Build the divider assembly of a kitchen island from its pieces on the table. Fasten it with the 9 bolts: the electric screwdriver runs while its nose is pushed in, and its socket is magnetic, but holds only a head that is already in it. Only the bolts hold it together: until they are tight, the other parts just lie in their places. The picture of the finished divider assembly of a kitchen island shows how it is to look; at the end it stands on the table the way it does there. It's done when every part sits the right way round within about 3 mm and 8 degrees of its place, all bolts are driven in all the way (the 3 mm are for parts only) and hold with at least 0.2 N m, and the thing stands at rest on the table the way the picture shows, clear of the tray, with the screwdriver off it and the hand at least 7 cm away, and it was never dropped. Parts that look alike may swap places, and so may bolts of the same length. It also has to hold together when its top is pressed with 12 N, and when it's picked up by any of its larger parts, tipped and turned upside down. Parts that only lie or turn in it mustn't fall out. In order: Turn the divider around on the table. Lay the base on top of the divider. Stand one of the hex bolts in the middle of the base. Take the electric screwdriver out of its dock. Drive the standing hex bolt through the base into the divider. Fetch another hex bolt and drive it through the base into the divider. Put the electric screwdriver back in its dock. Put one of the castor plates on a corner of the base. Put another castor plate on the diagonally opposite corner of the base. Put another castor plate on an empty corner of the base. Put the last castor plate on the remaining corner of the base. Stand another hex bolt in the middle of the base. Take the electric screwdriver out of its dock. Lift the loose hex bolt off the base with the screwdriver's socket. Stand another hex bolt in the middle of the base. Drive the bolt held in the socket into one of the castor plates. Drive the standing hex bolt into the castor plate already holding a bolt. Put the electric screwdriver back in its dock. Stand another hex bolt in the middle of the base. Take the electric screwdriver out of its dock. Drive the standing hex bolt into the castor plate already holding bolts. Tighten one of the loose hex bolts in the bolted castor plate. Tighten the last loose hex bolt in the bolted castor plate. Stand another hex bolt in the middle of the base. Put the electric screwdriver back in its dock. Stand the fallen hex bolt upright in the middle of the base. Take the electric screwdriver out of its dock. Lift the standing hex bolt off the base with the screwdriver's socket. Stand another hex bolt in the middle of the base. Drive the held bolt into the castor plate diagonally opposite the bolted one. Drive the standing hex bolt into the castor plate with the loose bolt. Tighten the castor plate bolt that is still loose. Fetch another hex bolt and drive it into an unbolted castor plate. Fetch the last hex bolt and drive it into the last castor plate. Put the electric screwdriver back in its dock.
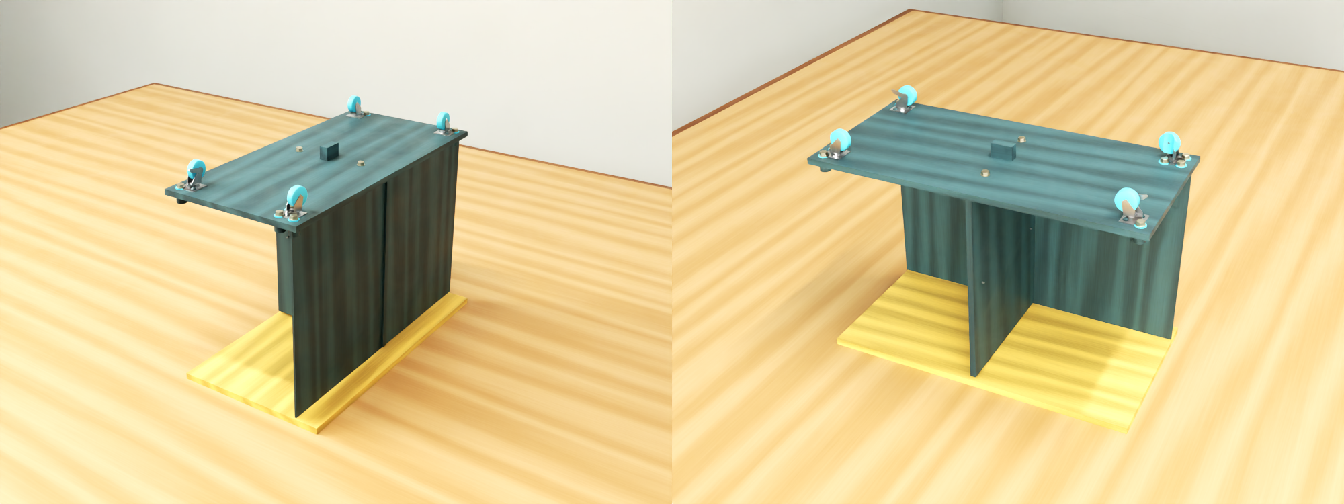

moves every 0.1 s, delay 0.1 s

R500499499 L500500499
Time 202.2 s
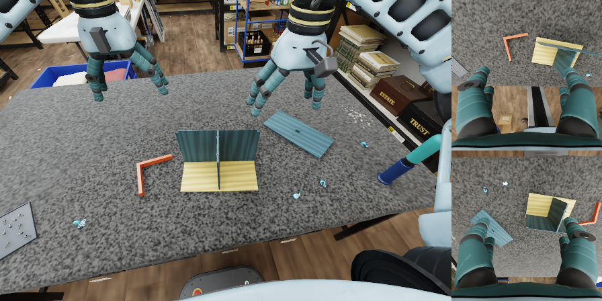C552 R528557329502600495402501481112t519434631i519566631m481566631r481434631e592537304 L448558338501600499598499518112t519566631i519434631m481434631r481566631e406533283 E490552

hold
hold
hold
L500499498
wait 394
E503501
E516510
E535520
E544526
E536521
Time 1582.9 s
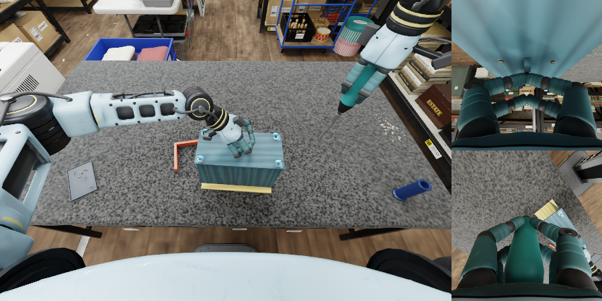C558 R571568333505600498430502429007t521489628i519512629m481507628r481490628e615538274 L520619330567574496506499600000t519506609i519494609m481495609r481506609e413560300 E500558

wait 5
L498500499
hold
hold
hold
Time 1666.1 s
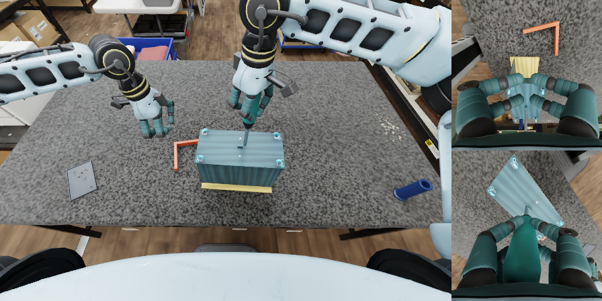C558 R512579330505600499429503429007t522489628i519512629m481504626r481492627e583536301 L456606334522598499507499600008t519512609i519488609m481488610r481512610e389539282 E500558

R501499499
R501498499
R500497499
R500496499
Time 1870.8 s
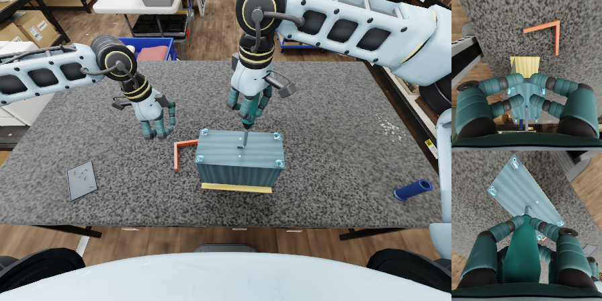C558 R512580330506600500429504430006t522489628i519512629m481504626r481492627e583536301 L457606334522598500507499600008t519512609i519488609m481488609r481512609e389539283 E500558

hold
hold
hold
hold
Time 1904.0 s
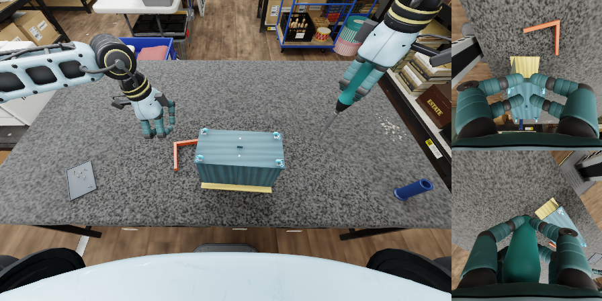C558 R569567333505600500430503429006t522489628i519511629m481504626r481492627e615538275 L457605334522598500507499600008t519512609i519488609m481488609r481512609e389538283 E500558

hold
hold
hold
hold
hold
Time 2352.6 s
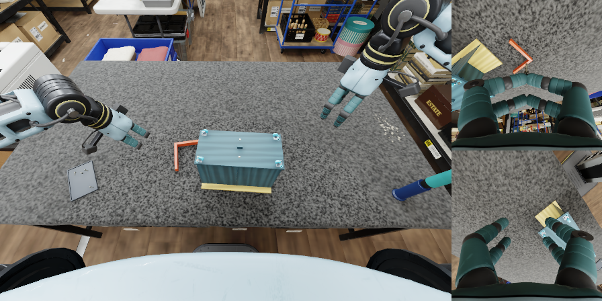C558 R570583334505600497429502429056t518464631i519536631m481536631r481464631e616546274 L435612333517593533419495558000t519506609i519494609m481494609r481506609e374549258 E500558

Re499504502 L570503496503524495500
L571502497503524494500e524496544
Re499504502 L572504496502524494500
L571503496502525494500e531498545
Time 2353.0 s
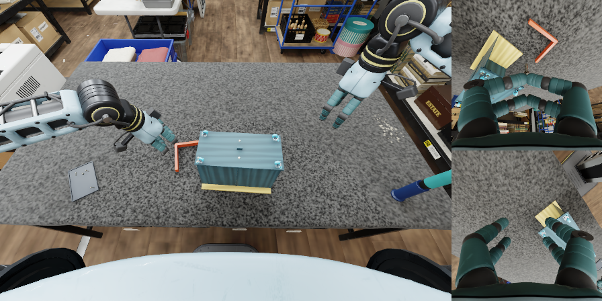C558 R570585334505600497429502429056t518464631i519536631m481536631r481464631e616547274 L458614333530591529436496577000t519506609i519494609m481494609r481506609e380550271 E500558

L571504496502525494500
L570503497502525494500
L569502496501525494500
L568502495501524494500e543506537
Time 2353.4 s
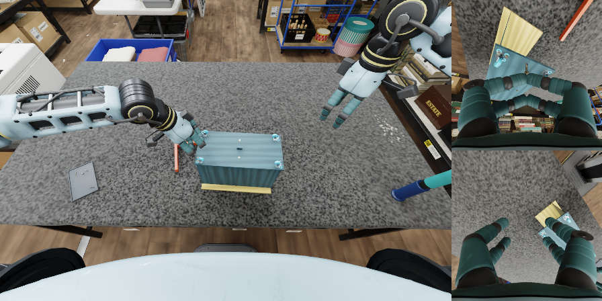C558 R570584334505600497429502429056t518464631i519536631m481536631r481464631e616548274 L481615332542588521459497591000t519506609i519494609m481494609r481506609e390550285 E500558

Re499500501 L568502495501524493500
L568502496500523493500
L564500497500522494500
L557501498500519495500
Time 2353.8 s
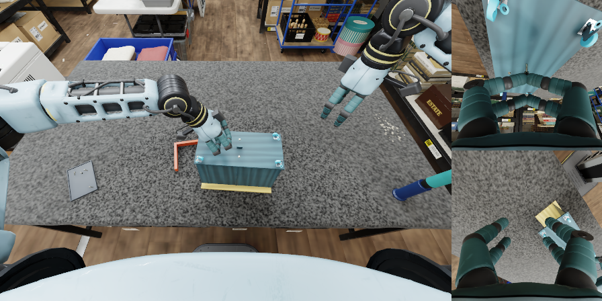C558 R570583333505600498429502429056t518464631i519536631m481536631r481464631e616547274 L503614330551586509484499599000t519506609i519494609m481494609r481506609e404551296 E500558

L545501498500515495500
L533501498500511496500
L520501498500507497500
hold
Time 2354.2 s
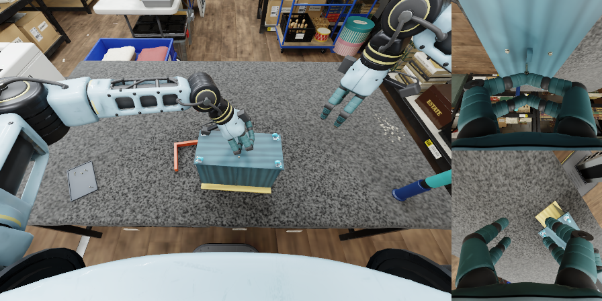C558 R570583333505600497429502429056t518464631i519536631m481536631r481464631e616547274 L519615329556583499503500600000t519506609i519494609m481494609r481506609e416554302 E500558

L503500499
hold
hold
hold
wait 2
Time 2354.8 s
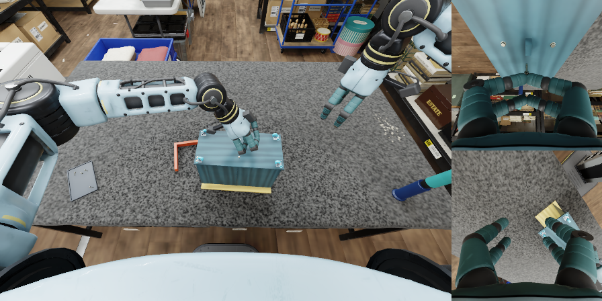C558 R570583333505600497429502429056t518464631i519536631m481536631r481464631e616547274 L522615329557582497506500600000t519506609i519494609m481494609r481506609e419555303 E500558

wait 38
L500500499500500499500
L501502499500500490500
L502505498499500480500
L500506499499500475500
L498507500499500476500
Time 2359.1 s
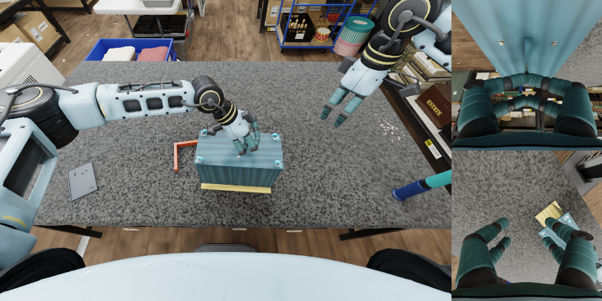C558 R570583333505600497429502429056t518464631i519536631m481536631r481464631e616547274 L523615329563577496506500600000t519506609i519494609m481494609r481506609e416559302 E500558

L495505500500500483500
L493503500
L492501500501499500500
L493499499501500507500
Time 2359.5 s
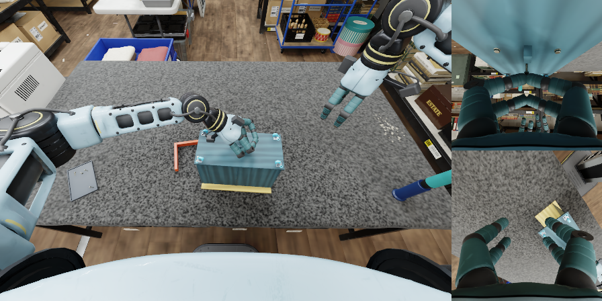C558 R570583333505600497429502429056t518464631i519536631m481536631r481464631e616547274 L523616329578563496506499600000t519506609i519494609m481494609r481506609e411568297 E500558

L495498500501500512500
L496499500501500514500
L497500500
L497500500
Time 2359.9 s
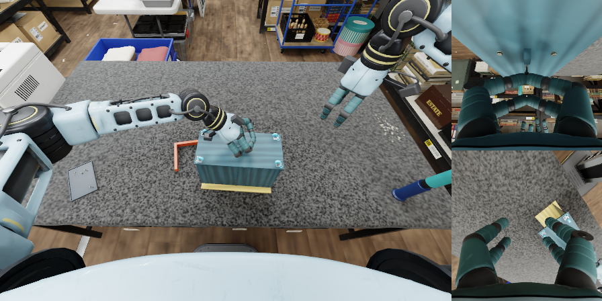C558 R570583333505600497429502429056t518464631i519536631m481536631r481464631e616547274 L521617330572570496506499600000t519506609i519494609m481494609r481506609e412564299 E500558

L497500499500500503500
hold
hold
L500500499
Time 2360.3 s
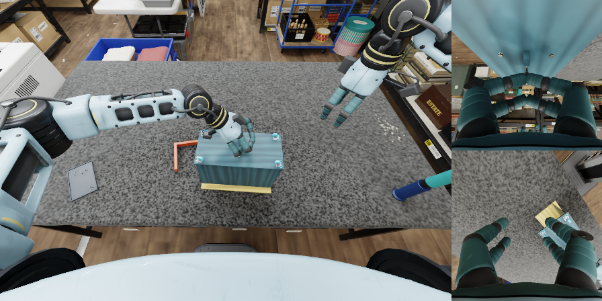C558 R570583333505600497429502429056t518464631i519536631m481536631r481464631e616547274 L520617330568574497506499600000t519506609i519494609m481494609r481506609e413562299 E500558

hold
hold
hold
hold
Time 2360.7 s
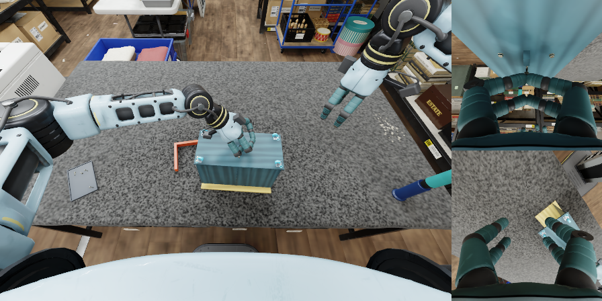C558 R570583333505600497429502429056t518464631i519536631m481536631r481464631e616547274 L520617330567574497506499600000t519506609i519494609m481494609r481506609e413562300 E500558

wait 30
L499500498
hold
L498501498
L498502498
hold
L499503499
L499503499
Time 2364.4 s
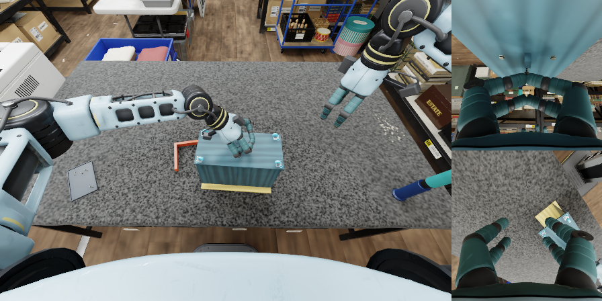C558 R570583333505600497429502429056t518464631i519536631m481536631r481464631e616547274 L520618330567574497506499600000t519506609i519494609m481494609r481506609e413562299 E500558

hold
L499502499
L499502499
L499502498
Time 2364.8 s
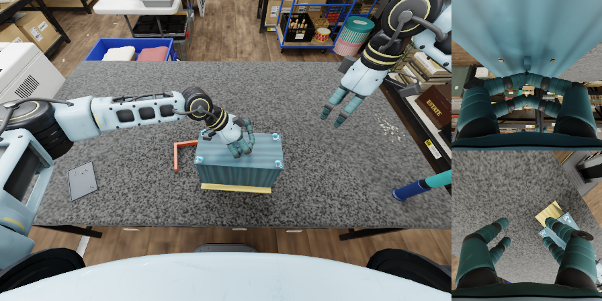C558 R570583333505600497429502429056t518464631i519536631m481536631r481464631e616547274 L520619330567574497506499600000t519506609i519494609m481494609r481506609e413563299 E500558

hold
hold
L499500499
hold
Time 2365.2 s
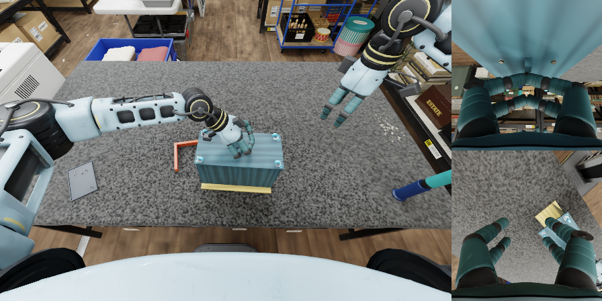C558 R570583333505600497429502429056t518464631i519536631m481536631r481464631e616547274 L520620329567574497506499600000t519506609i519494609m481494609r481506609e413563299 E500558

hold
hold
hold
hold
hold
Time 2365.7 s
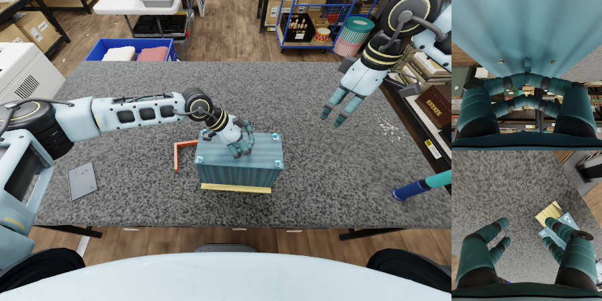C558 R570583333505600497429502429056t518464631i519536631m481536631r481464631e616547274 L520620330567574497506499600000t519506609i519494609m481494609r481506609e413563299 E500558

hold
L499499499
hold
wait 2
L500499499
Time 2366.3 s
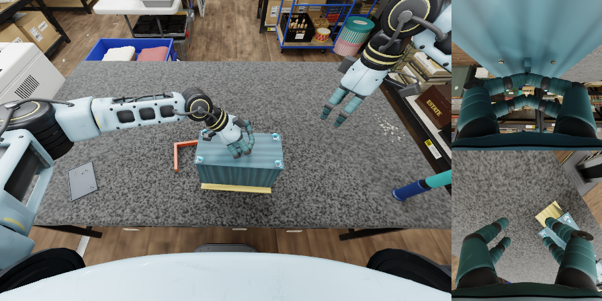C558 R570583333505600497429502429056t518464631i519536631m481536631r481464631e616547274 L520620330567574497506499600000t519506609i519494609m481494609r481506609e413563299 E500558

hold
hold
L499499499
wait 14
Lt500498499i500504498m500503498r500497498
Lt500501500i500501500m500501500r500499500
Lt500504500i500496500m500496500r500504500
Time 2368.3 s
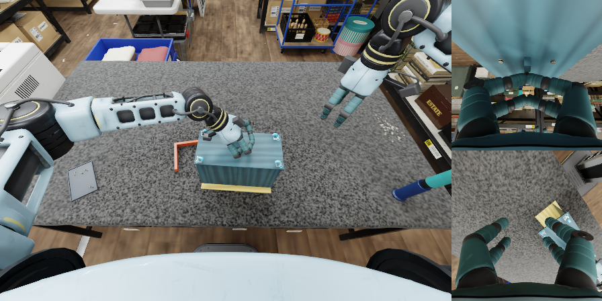C558 R570583333505600497429502429056t518464631i519536631m481536631r481464631e616547274 L520619330567574497506499600000t519506609i519494609m481494609r481506609e413563299 E500558

Lt500504500m500496500
hold
hold
hold
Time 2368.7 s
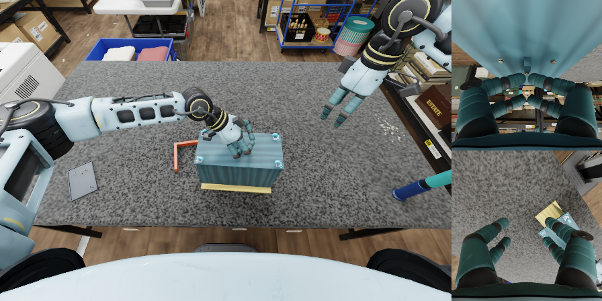C558 R570583333505600497429502429056t518464631i519536631m481536631r481464631e616547274 L520619330567574497506499600003t519510609i519490609m481490609r481510609e413563299 E500558

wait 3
L499498499
L497496500
L495492500
L494485500
L495482499500500502500t500501500r500501500
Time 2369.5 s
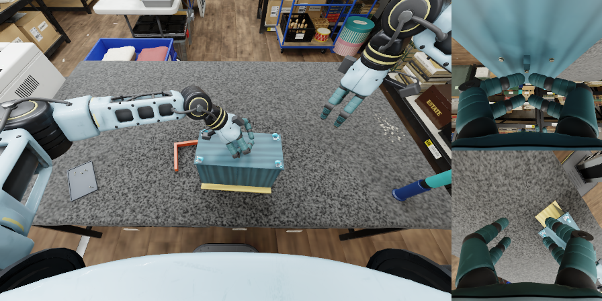C558 R570583333505600497429502429056t518464631i519536631m481536631r481464631e616547274 L519618330567574497506499600004t519510609i519490609m481490609r481510609e412562299 E500558

L499484499501500508500
L503489498501500515500i500499500m500499500
L507494498501500520500
L509497499501500523500t500501500r500501500
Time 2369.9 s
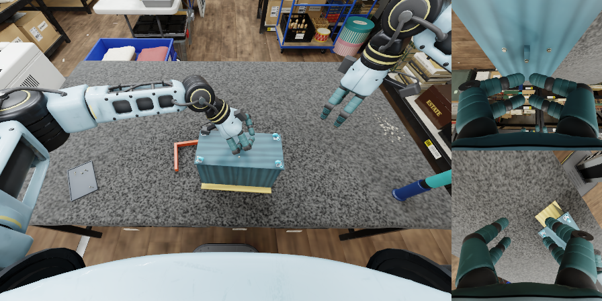C558 R570583333505600497429502429056t518464631i519536631m481536631r481464631e616547274 L519614330560580497506499600005t519511609i519489609m481490609r481511609e414558301 E500558

L509498499502500524500m500499500
L509499498502500524500i500499500m500499500
L508499497502500524500
L507499497502500523500m500499500r500501500
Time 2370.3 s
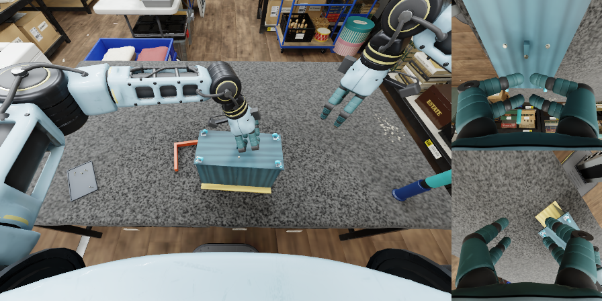C558 R570583333505600497429502429056t518464631i519536631m481536631r481464631e616547274 L520614330538592498507500600007t519512609i519489609m481489609r481511609e426550305 E500558

L506498497502500520500
L505498498502500516500
hold
L501499498501500505500
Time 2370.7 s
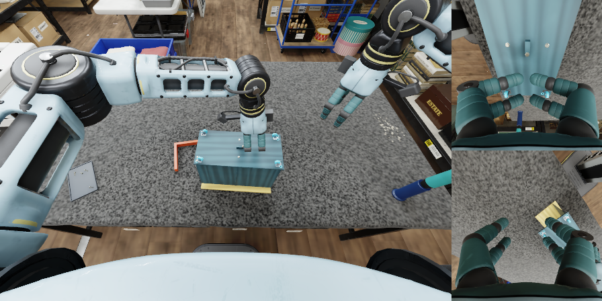C558 R570583333505600497429502429056t518464631i519536631m481536631r481464631e616547274 L521614329517598499507499600007t519512609i519488609m481488609r481512609e439545306 E500558

hold
hold
hold
hold
hold
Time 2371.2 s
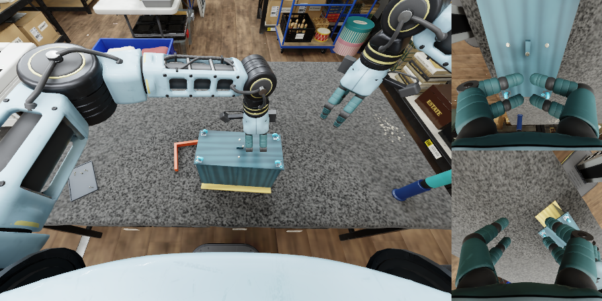C558 R570583333505600497429502429056t518464631i519536631m481536631r481464631e616547274 L522614329515599500507499600007t519512609i519488609m481488609r481512609e442544306 E500558

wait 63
R504500497
R515502494
R529504490
R545505486 L499499499
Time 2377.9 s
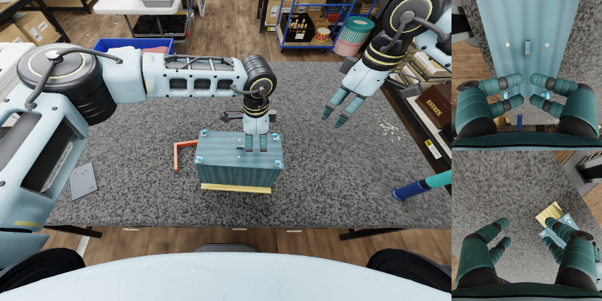C558 R572584333505600497429502429056t518464631i519536631m481536631r481464631e617547273 L522614329515599500507499600007t519512609i519488609m481488609r481512609e442544306 E500558

R557506482499499500500
R564507480
R566507478
R566507478
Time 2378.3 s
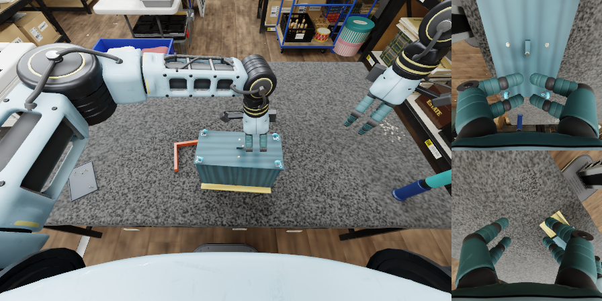C558 R588586329504600497430501429056t518464631i519536631m481536631r481464631e622548262 L522614329515599500507499600007t519512609i519488609m481488609r481512609e441544306 E500558

R566507477
R566507478
R566508478
R566508477
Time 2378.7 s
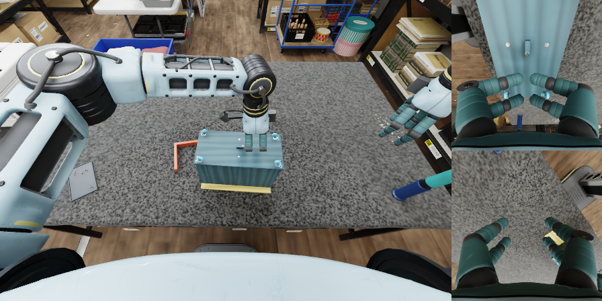C558 R609588322504600497430501429056t518464631i519536631m481536631r481464631e625547248 L522614329515599500507499600007t519512609i519488609m481488609r481512609e441544306 E500558

R566507477
R566506477
R566505477
R565506477
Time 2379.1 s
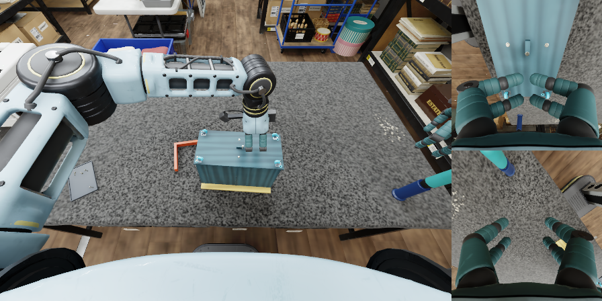C558 R631591315504600496430500428056t518464631i519536631m481536631r481464631e626547240 L521614330515599500507499600007t519512609i519488609m481488609r481512609e441544307 E500558

R565506477
R564507478500500499500
R558507480
R547506484
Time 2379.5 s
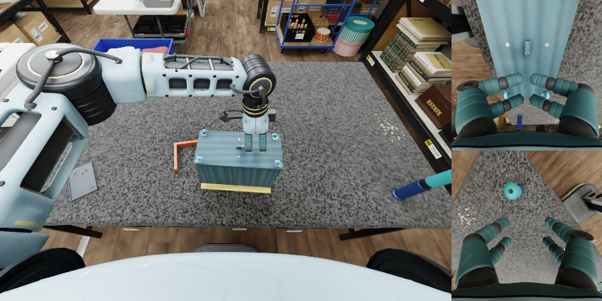C558 R652593308504600496430500428056t518464631i519536631m481536631r481464631e626546237 L521614330515599500507499600007t519512609i519488609m481488609r481512609e441544307 E500558

R533504488
R519502493
hold
hold
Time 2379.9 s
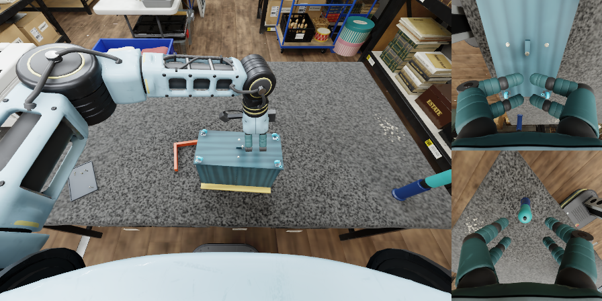C558 R665595304504600496430500428056t518464631i519536631m481536631r481464631e626546239 L521614330515599500507499600007t519512609i519488609m481488609r481512609e441544307 E500558

hold
hold
hold
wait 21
R498503499
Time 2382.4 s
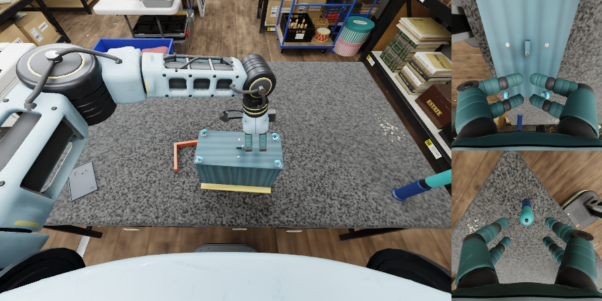C558 R666595304505600496430501428056t518464631i519536631m481536631r481464631e626546240 L521614330515599500507499600007t519512609i519488609m481488609r481512609e441544307 E500558

R498513499502500501500
R497523500503500503500
R497527500504499504500
R498526500
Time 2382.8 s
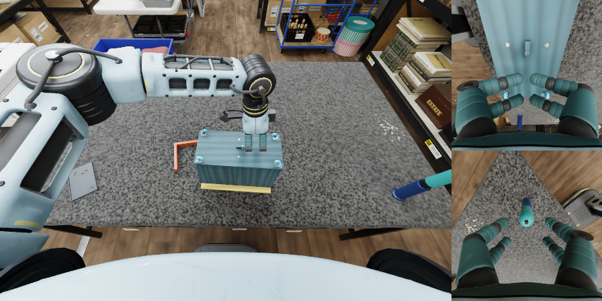C558 R665600304503600498430501428056t518464631i519536631m481536631r481464631e626547239 L521614330515599500507499600007t519512609i519488609m481488609r481512609e441544307 E500558

R499517500503500502500
hold
hold
hold
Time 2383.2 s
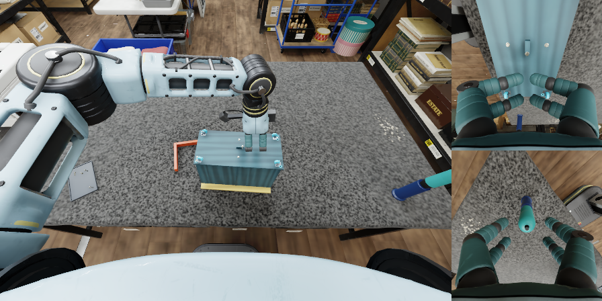C558 R665606305500600501430501428056t518464631i519536631m481536631r481464631e626547239 L521614330515599500507499600007t519512609i519488609m481488609r481512609e441544307 E500558

hold
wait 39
R498504499
R498516499
R497529500
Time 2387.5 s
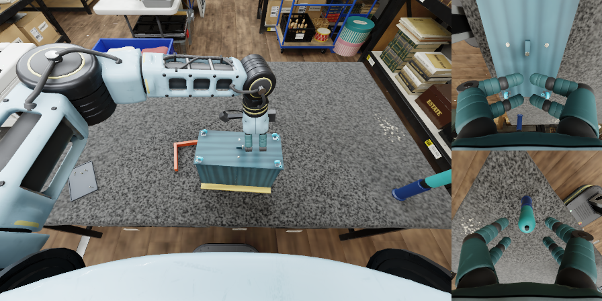C558 R665607305500600501430501428056t518464631i519536631m481536631r481464631e626547239 L521614330515599500507499600007t519512609i519488609m481488609r481512609e441544307 E500558

R496540501
R496542501t500502500i500497500m500497500r500503500
R497538501t500507499i500490499m500490499r500510499
R498530500t500514497i500479496m500479496r500521496
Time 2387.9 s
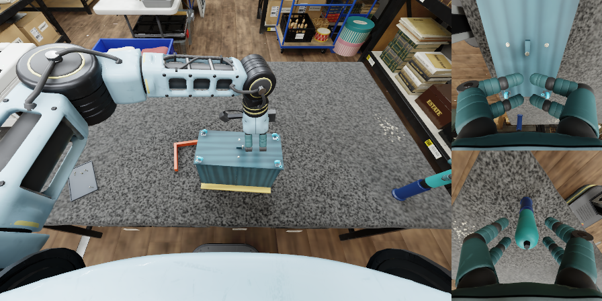C558 R664619305500600501430500428054t518465631i519535631m481535631r481465631e626548241 L521614330515599500507499600007t519512609i519488609m481488609r481512609e441544307 E500558

R498522500t500524494i500465489m500465489r500535489
R498514499t500529489i500459480m500459480r500541480
R498507499t500496502i500508503m500508503r500493503
R498504499t500489504i500515505m500518506r500484505
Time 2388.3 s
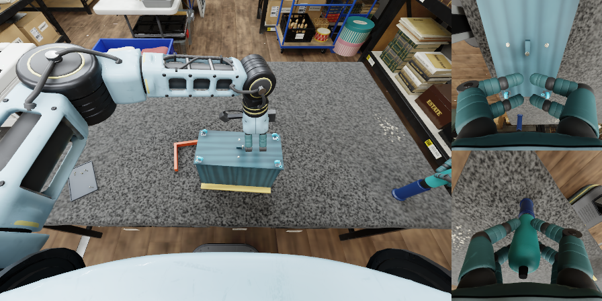C558 R664626306500600501430501428013t519484627i519513626m481510625r481487626e626550243 L521614330515599500507499600007t519512609i519488609m481488609r481512609e441544307 E500558

Rt500487505i500518506m500521507r500482506
Ri500511503m500513503
Rt500499500i500502500m500503500r500497500
Rt500502499m500498499r500502499
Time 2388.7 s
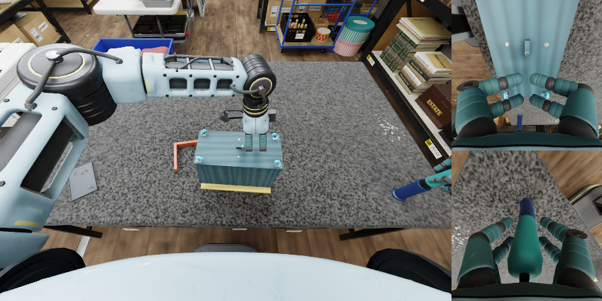C558 R664627306500600501430501428042t519471632i519529632m481529632r481471632e625550243 L521614330515599500507499600007t519512609i519488609m481488609r481512609e441544306 E500558

Rt500503499i500497499
R498499499
R499501499i500499500
R499502499
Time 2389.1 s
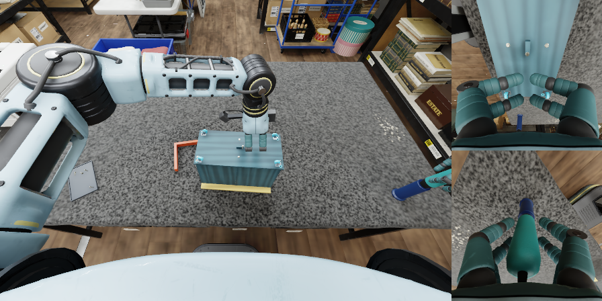C558 R664627306500600501430501428037t519474631i519526631m481527631r481473631e626550243 L521614330515599500507499600007t519512609i519488609m481488609r481512609e441544307 E500558

hold
R498501499
R498501499
R499502500
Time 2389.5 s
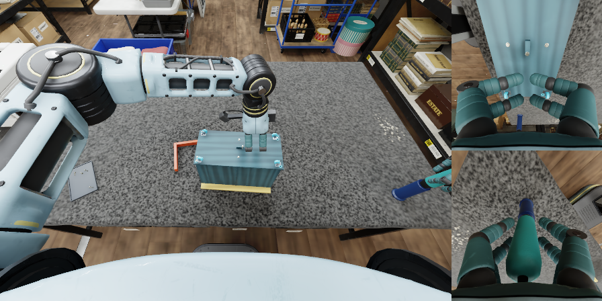C558 R664628306500600501430501428036t519474631i519526631m481526631r481473631e626550243 L521614330515599500507499600007t519512609i519488609m481488609r481512609e441544307 E500558

R499502500
hold
R499501499
R499501499
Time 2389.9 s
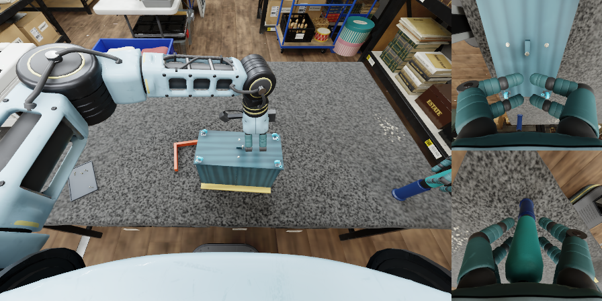C558 R664628306500600501430501428036t519474631i519526631m481526631r481473631e626550243 L521614330515599500507499600007t519512609i519488609m481488609r481512609e441544306 E500558

R499502499
R499502499
R499502499
R499502499
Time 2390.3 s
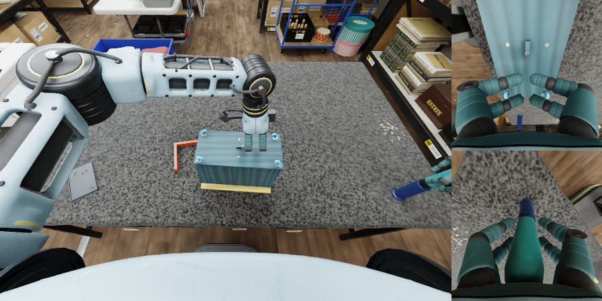C558 R664629306500600501430501428036t519474631i519526631m481526631r481473631e626551244 L521614330515599500507499600007t519512609i519488609m481488609r481512609e441544307 E500558

R499502499
R499499499
hold
hold
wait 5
